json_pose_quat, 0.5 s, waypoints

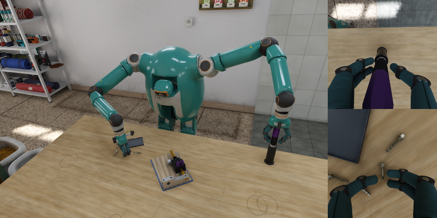R 451 -152 19, 2 3 -100, 56 83 4, 17, tips 0 -17 129, 12 16 131, -12 17 130. L 254 632 153, -2 -1 -100, 7 100 -1, 35, tips 0 26 144, 12 -26 146, -12 -27 146. Base. Camera 1220 502 906, -77 -37 -53, -38 92 -9
{"right": {"position": [0.451, -0.152, 0.019], "rotation": [0.006, 0.293, 0.956, 0.019], "gripper": 0.017, "thumb": [0.000, -0.017, 0.129], "index": [0.012, 0.016, 0.131], "middle": [-0.012, 0.017, 0.130]}, "left": {"position": [0.254, 0.632, 0.153], "rotation": [0.010, -0.034, -0.999, 0.005], "gripper": 0.035, "thumb": [0.000, 0.026, 0.144], "index": [0.012, -0.026, 0.146], "middle": [-0.012, -0.027, 0.146]}, "base": [0.000, 0.000, 0.000]}

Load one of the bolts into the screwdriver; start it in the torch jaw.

{"right": {"index": [0.012, 0.017, 0.131]}, "left": {"position": [0.254, 0.632, 0.150], "rotation": [0.010, -0.028, -1.000, 0.003], "gripper": 0.045, "thumb": [0.000, 0.032, 0.145], "index": [0.012, -0.030, 0.147], "middle": [-0.012, -0.030, 0.147]}}
